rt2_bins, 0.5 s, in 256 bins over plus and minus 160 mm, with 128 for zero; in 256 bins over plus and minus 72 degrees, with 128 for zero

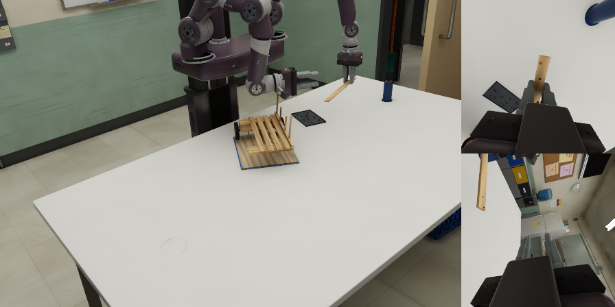R 387 98 252, 53 85 0, 0 0 100, 28. L 287 425 137, 0 1 -100, 96 30 1, 18. Base. Camera 1448 -1079 794, -72 52 -47, 62 78 -8

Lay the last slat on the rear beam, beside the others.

0 128 128 128 128 128 128 179 155 52 163 128 128 156 215 128 128 128
